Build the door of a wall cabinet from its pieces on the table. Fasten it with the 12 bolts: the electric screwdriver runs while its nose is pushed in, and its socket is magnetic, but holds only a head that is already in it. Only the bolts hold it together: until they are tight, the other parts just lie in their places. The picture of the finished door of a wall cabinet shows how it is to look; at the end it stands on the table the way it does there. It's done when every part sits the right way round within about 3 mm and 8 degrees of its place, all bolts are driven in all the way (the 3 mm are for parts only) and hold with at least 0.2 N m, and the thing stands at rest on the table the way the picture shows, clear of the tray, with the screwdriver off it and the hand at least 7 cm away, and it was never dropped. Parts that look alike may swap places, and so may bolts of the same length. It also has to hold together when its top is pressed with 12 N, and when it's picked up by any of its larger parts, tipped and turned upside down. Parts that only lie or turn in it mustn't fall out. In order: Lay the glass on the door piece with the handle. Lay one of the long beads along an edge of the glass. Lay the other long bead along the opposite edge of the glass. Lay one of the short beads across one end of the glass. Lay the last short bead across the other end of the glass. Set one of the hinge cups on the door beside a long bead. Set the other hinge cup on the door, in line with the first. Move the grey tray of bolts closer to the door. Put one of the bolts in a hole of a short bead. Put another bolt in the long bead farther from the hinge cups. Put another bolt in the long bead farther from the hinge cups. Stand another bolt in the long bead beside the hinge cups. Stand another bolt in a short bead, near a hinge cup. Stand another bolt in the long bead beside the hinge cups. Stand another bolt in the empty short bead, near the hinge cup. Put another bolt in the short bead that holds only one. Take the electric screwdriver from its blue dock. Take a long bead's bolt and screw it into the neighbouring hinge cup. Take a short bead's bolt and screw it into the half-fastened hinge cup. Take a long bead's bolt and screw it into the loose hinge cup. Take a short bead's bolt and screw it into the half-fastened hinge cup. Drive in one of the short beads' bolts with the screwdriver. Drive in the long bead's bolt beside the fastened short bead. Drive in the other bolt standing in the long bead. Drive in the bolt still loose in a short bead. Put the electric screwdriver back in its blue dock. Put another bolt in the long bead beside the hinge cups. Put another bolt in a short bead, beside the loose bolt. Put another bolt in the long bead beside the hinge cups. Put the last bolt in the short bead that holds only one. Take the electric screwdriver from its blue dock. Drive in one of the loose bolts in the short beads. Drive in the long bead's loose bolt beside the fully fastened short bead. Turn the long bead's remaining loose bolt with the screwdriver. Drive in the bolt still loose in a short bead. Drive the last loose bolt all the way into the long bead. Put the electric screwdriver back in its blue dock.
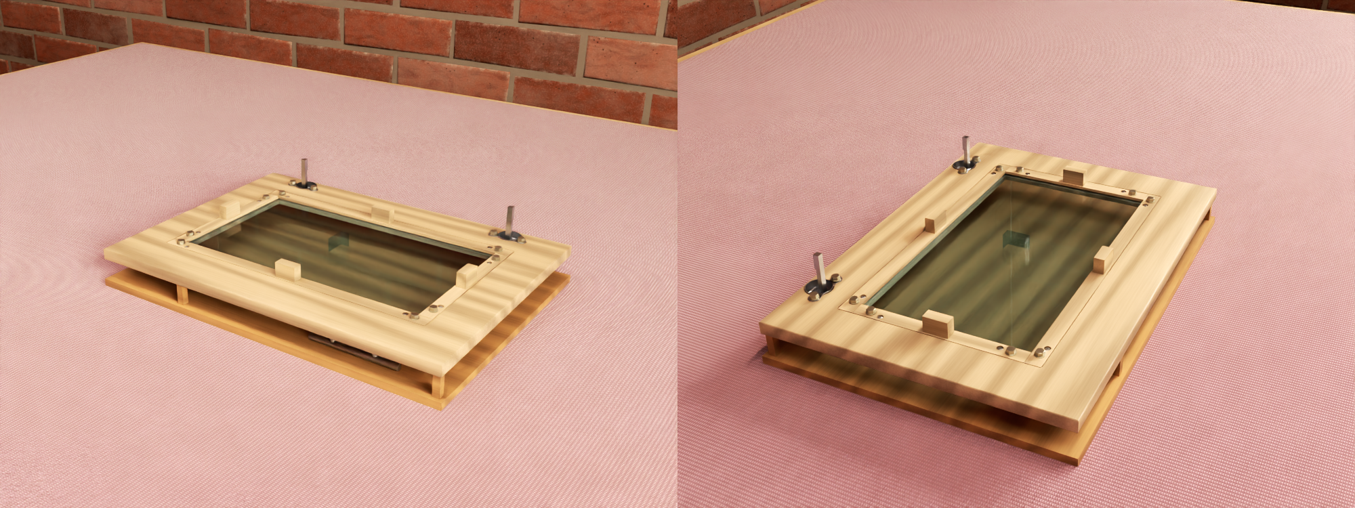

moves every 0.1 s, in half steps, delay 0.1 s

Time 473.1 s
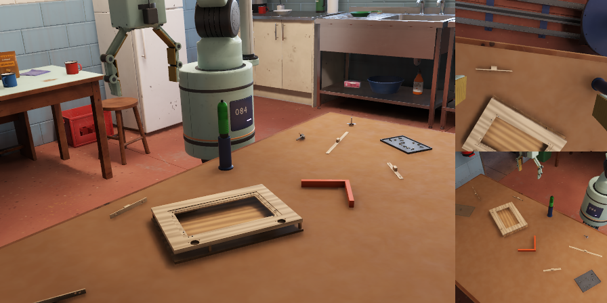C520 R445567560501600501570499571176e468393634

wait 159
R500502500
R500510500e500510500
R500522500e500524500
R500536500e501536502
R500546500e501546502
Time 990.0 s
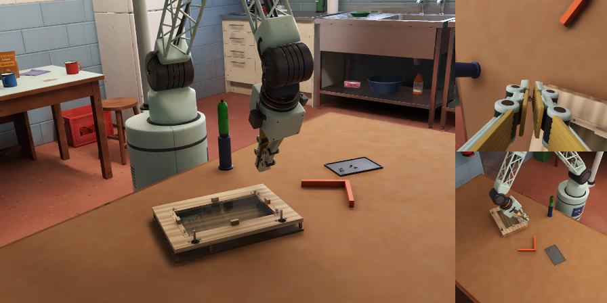C520 R516616541488586549534550421006e495454568

R438498466479526514500
R436498467479528512500
R435498465479528512500
R435498465481528512500
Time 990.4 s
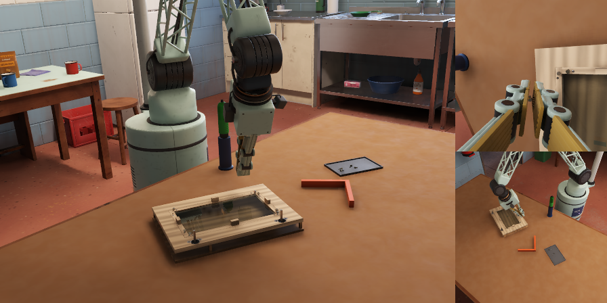C520 R502616534490591539511540409006e485448571

R439500464480528510500
R438500466480528510500
R438500466479530508500
R438502466481530508500
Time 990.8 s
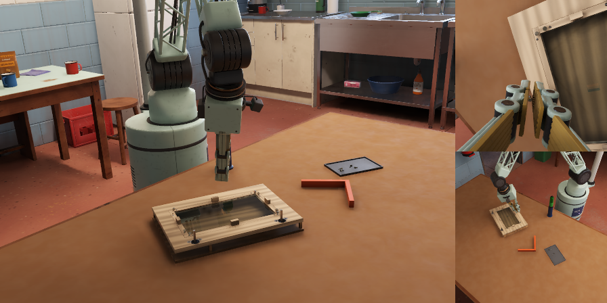C520 R489616527492595529488528405006e476444573

R434500465481530508500
R433500463481532508500
R434502467481532506500
R439504468480530504500
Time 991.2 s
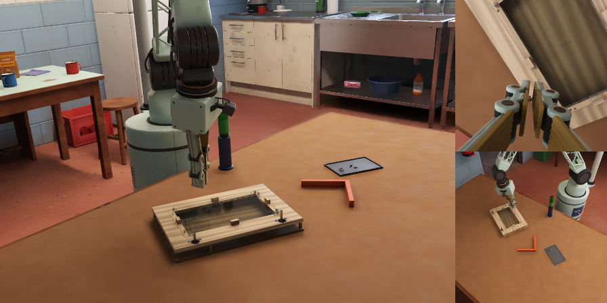C520 R475616520494598519464516408006e466441575

R439502470480530504500
R439502470482530503500
R445508470484528503500
R457514475488522501500
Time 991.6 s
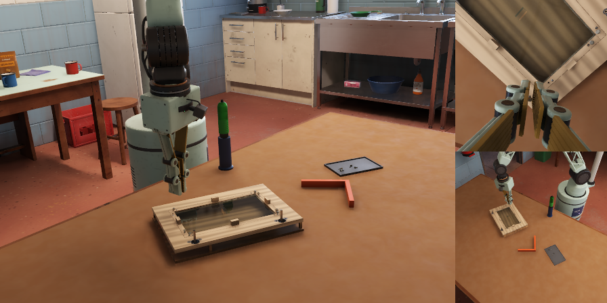C520 R460617513497600507442504419006e456438577

R475516484492512502500
R490514493495506504500
R497508497
hold
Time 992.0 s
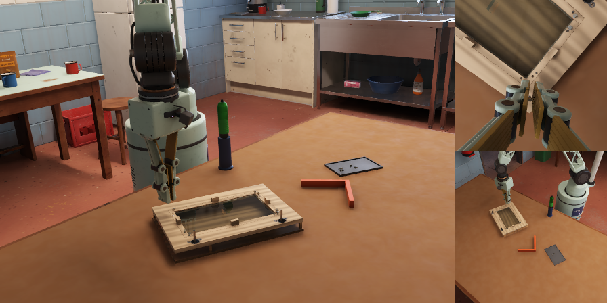C520 R457620511496600504437500423006e454439575

R500500500
hold
hold
hold
hold
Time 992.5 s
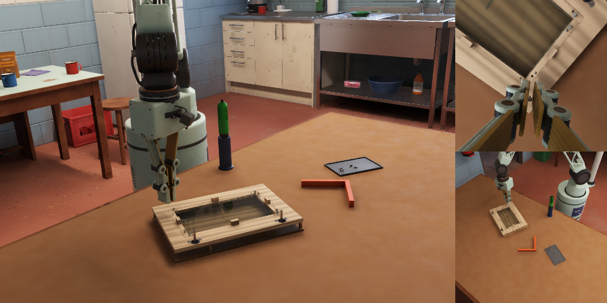C520 R457620511496600503437500422006e455439576

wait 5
R505502496
R514504490
R522508483
R525510480
R521516486
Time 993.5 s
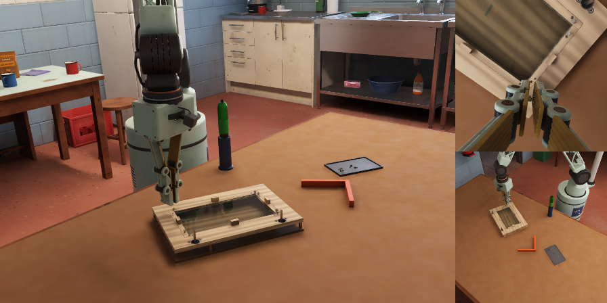C520 R460621508495600503437500422006e457441573

R510522493
R501522498
R498516499
R498510499
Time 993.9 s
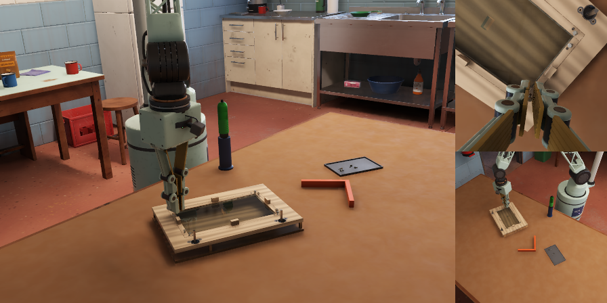C520 R462625507495600504437500422006e458443570

R500508500
R501506502
hold
R500502500
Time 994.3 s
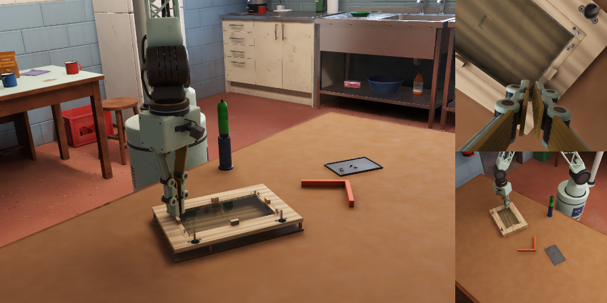C520 R462627507495600503437500422006e458444569

hold
hold
hold
hold
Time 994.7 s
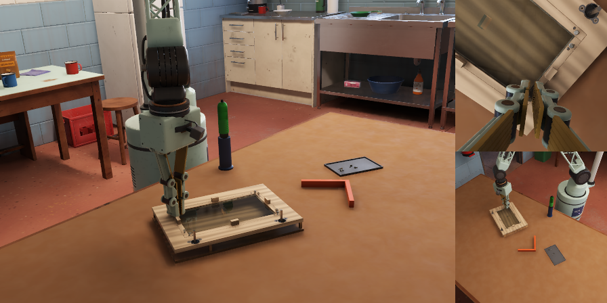C520 R462627507495600503437500422006e458444569

hold
hold
hold
hold
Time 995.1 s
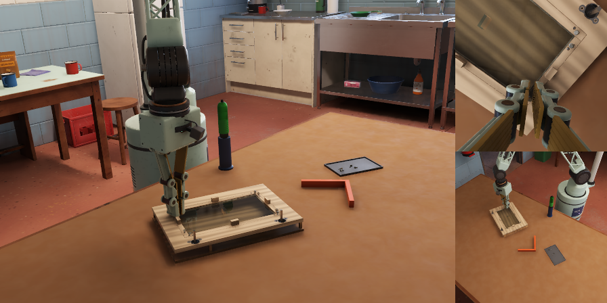C520 R462627507495600503437500422006e458444569

R498498501500500500504
hold
hold
hold
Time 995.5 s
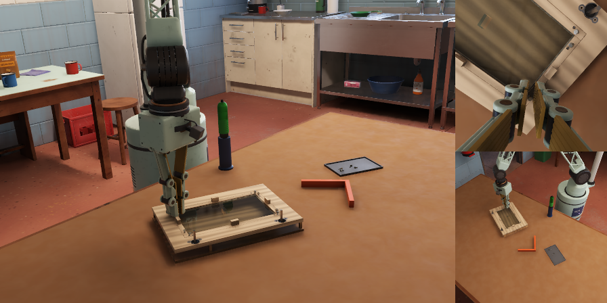C520 R462627507496600503437500422010e458444569

hold
hold
R500498500
R500492500
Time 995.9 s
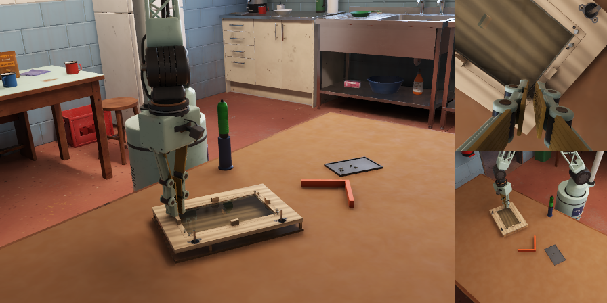C520 R462627507496600503437500422010e458444569

R501484502
R501474502
R493470506
R484470515
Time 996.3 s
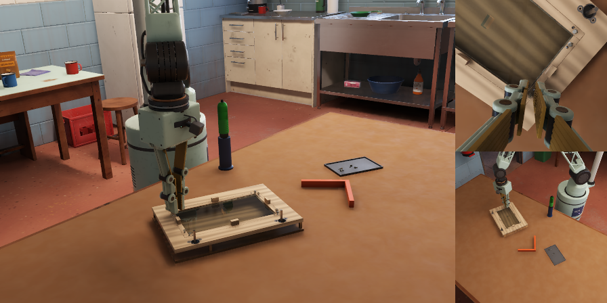C520 R462624507495600503437500422010e458442571

R477476521
R476482519
R483490513
hold
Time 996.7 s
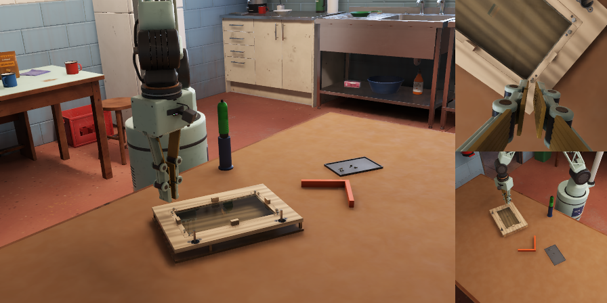C520 R457618511496600502437499422010e455438577

R498500501
hold
hold
hold
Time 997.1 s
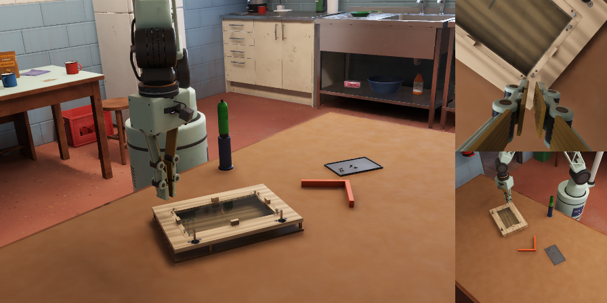C520 R456618512496600503437500422010e454438578

hold
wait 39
B502502500
B509505500
R501498502 B519510500
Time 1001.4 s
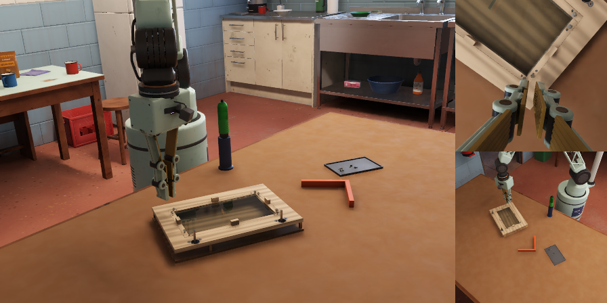C520 R457618512496600503437500422010e455438579

B529516500
B538521500
B546525500
B552528500
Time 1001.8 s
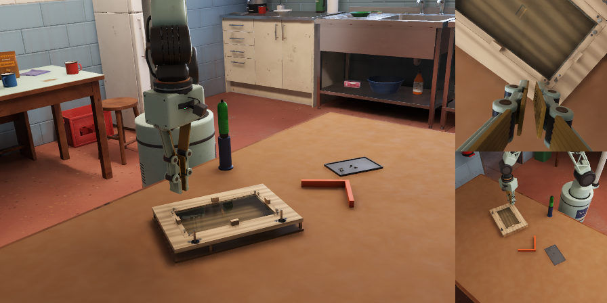C520 R466618521496600504437500422010e463438587

B555531500
B558532500
B559531500
B557531500
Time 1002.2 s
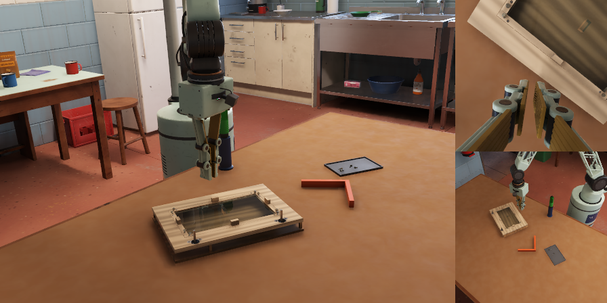C520 R487618543496600503437500422010e487438611

B553530500
B548527500
B542522500
B534518500
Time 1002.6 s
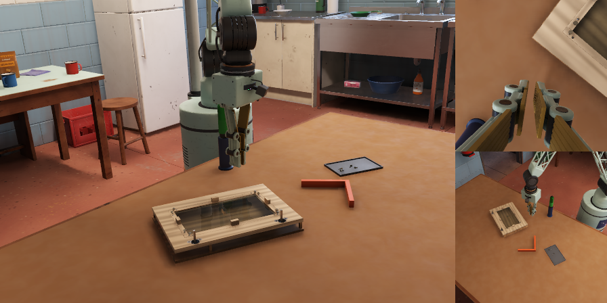C520 R503618559495600503437499422010e501438625

B525514500
B516509500
hold
hold
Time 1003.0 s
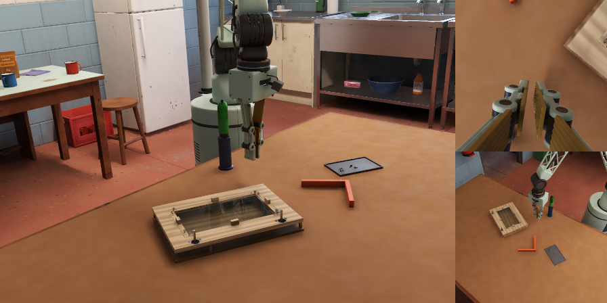C520 R513618569495600503437499422010e510438635

hold
hold
hold
hold
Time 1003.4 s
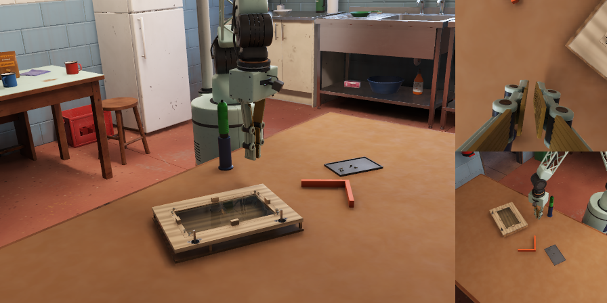C520 R512618569495600503437500422010e510438635

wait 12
R500498500
R500490500
R501478502500500500540
R499458504500496500540
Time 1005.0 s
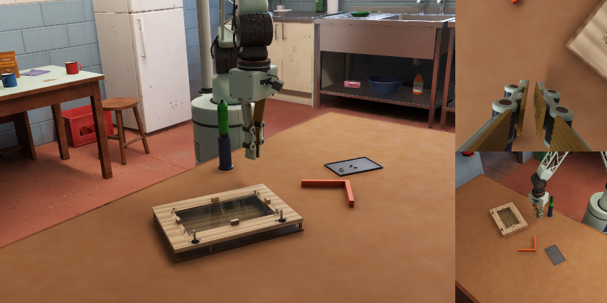C520 R512616569496600503437500422010e510437637

R495442506500492500540
R492430509502484499531
R491426511502474499500
R490424515502468499500
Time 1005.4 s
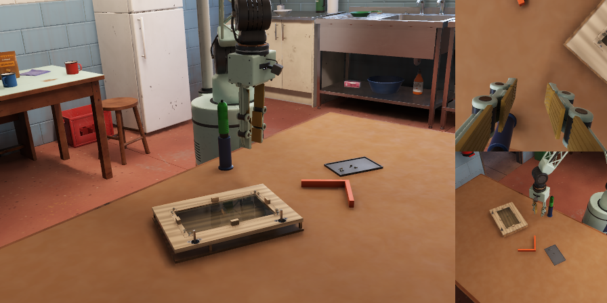C520 R512605570496600503442500418053e509432645

R489424520502466499500
R489430518504466499500
R488434516504464499500
R486440517504464499500
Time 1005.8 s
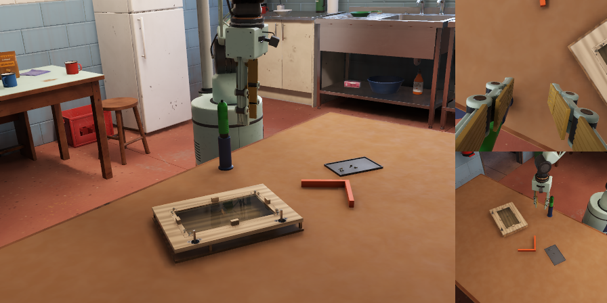C520 R509589574496600501464500407055e507425659

R485440521502466499500
R487446518502466499500
R489450518504464499500
R488456516504464499500
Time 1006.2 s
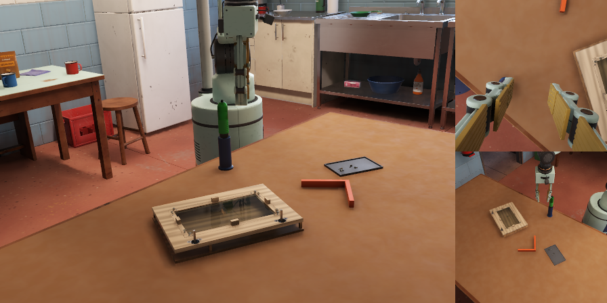C520 R507576577497600501490500401055e505420670

R489458518502466499500
R487462518502466499500
R486466517502466501500
R486470515502466501500
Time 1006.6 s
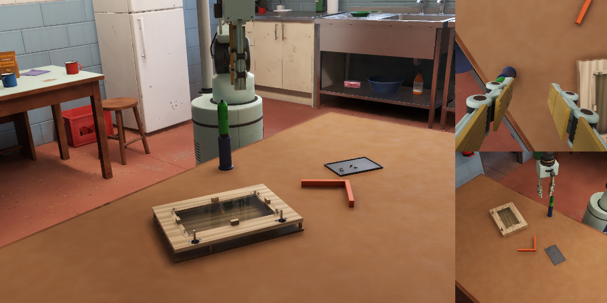C520 R504566581498600501520501402055e503417681

R488474516502466499500
R488478516502466499500
R490482515502466499500
R490488515502466499500
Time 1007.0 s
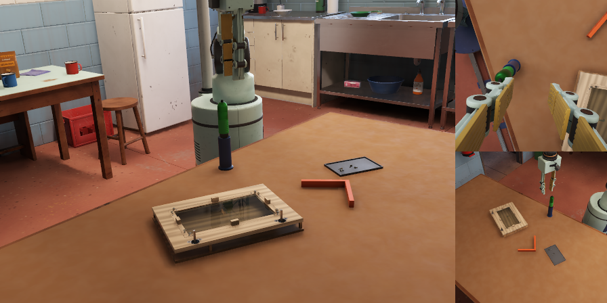C520 R501561584499600500542501409055e503416685

R489490518502466499500
R487494518502466499500
R486496517500466500500
R487502514500466500500
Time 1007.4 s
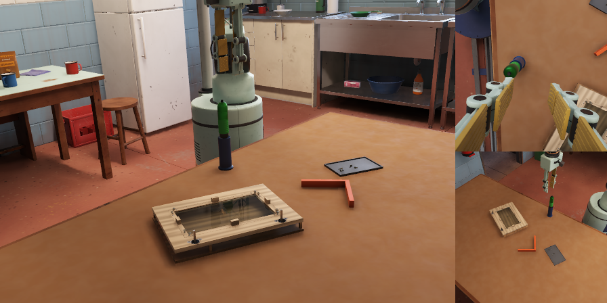C520 R499558588500600501567501425055e502414691

R490506515500466500500
R488512516500466500500
R489514518500466500500
R487520518500466500500
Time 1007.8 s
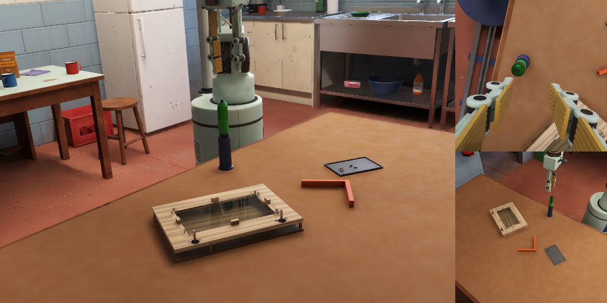C520 R497560592500600500584500445055e501414693

R486524517500466500500
R486528517501464502500
R490530515501466502500
R490534517500472500500
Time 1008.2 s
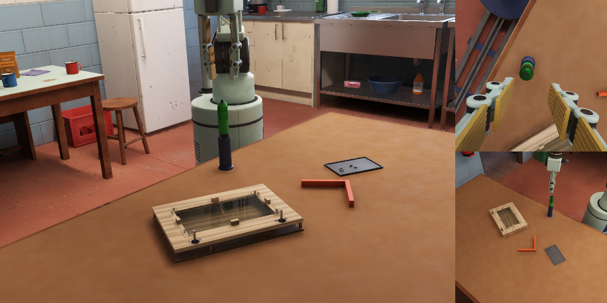C520 R494566595501600500595499470055e500414693

R489532514500478500500
R493522510500486500500
R499514502
R500506500
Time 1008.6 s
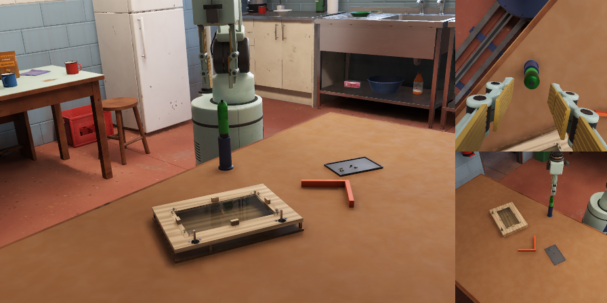C520 R493572598501600500599499484055e500414691

hold
hold
hold
hold
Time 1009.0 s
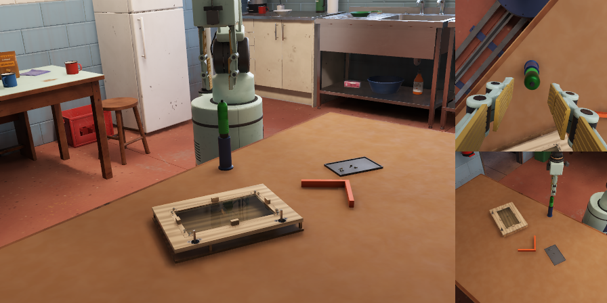C520 R493572598501600500599499484055e500414691

R500500500500498500500
hold
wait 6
R500504500
R501514502
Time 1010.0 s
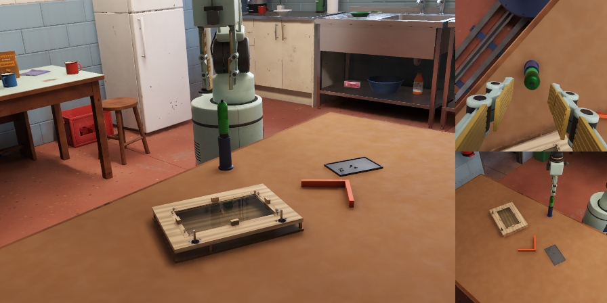C520 R493572598501600500599499484055e500414691

R501526502
R500544500
R500562500
R500576500
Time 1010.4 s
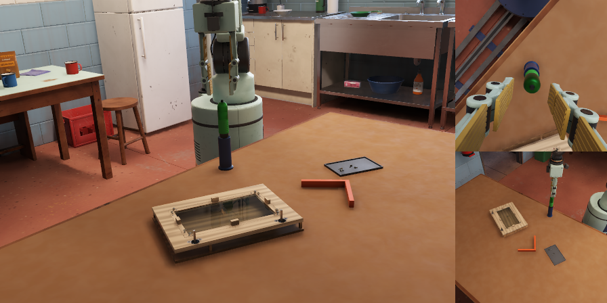C520 R493578598501600501599499484055e499415687

R502584499
R502586499
R502582499
R500566500
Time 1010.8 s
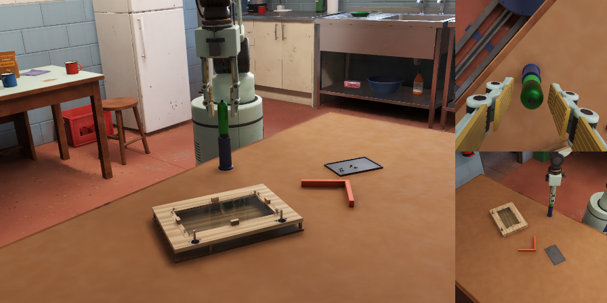C520 R493596598501600501599499484055e498420672

R500548500
R501528502
R501512502
hold
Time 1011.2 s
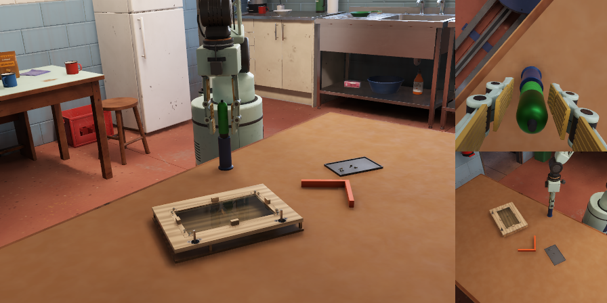C520 R493607598501600501599499484055e497423662

R500500500
hold
R500500500500500500465
hold
hold
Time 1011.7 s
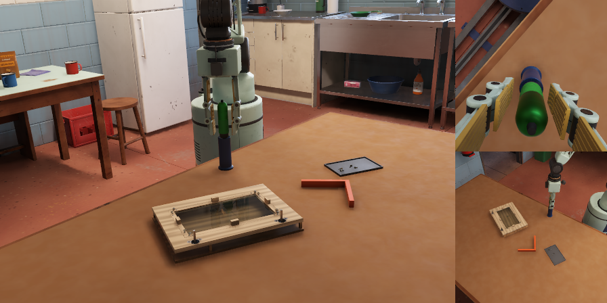C520 R493607598501600500599499484055e497423662

hold
hold
hold
hold
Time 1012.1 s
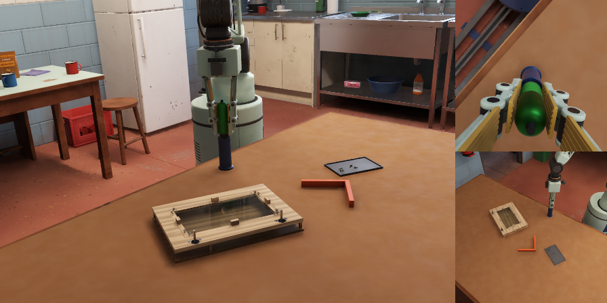C520 R493607598501600500599499484031e497423662

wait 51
R500492500
R500482500
R498462501
R498444499
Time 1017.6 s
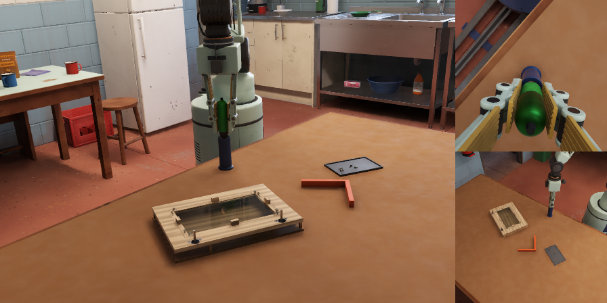C520 R493604598501600500599499484031e498422666

R498426499
R499416498
R502412499
R505420494
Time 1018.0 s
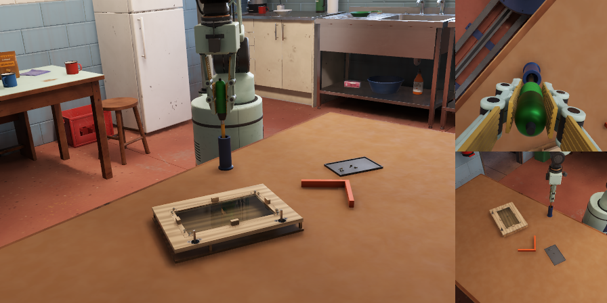C520 R493589598501600500599499484031e499418677

R508444479502498499500
R512470455504494499500
R517498428505490496500
R520512413503488495500
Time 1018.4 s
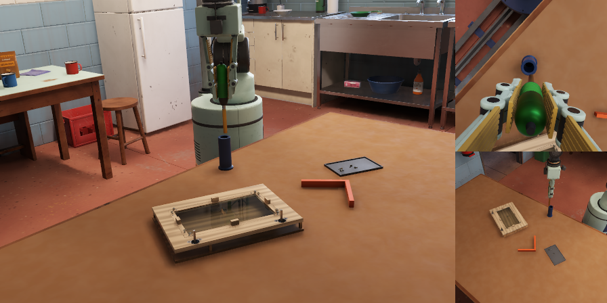C520 R495578591501600501599499487031e500416683

R522518410501488496500
R522516412498488494500
R522516412498486494500
R524516412498486494500
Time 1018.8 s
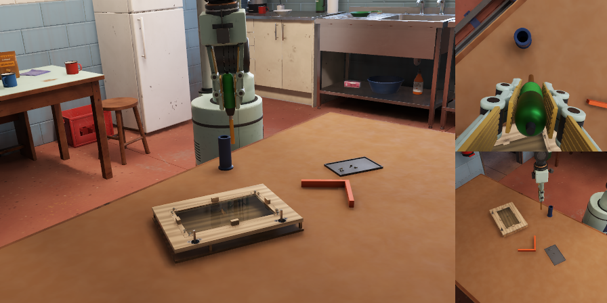C520 R500582570504600506600496498031e500425659

R527516409496488495500
R527516407496488495500
R526512403498488494500
R525512401498488494500
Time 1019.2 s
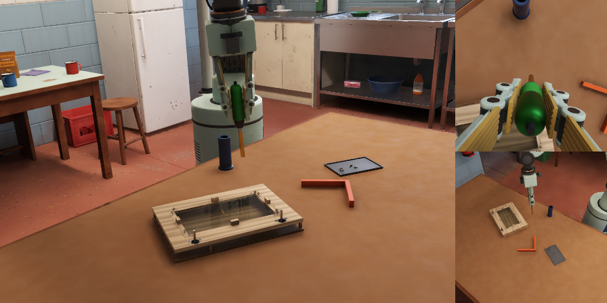C520 R505585552506600507600493507031e501431646

R521516402498488494500
R519520403496488493500
R520518405496488493500
R522516406496488495500
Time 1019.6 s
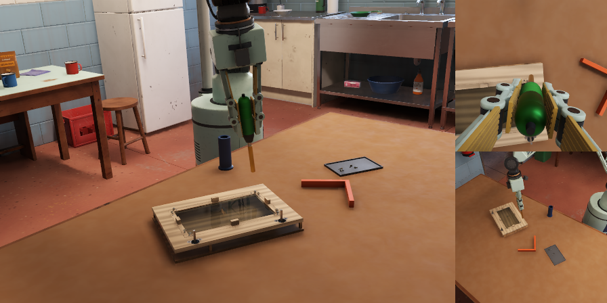C520 R510588531510599510598489516031e502442628

R524514405496488495500
R525514407496488495500
R524516410498488492500
R524518410498488492500
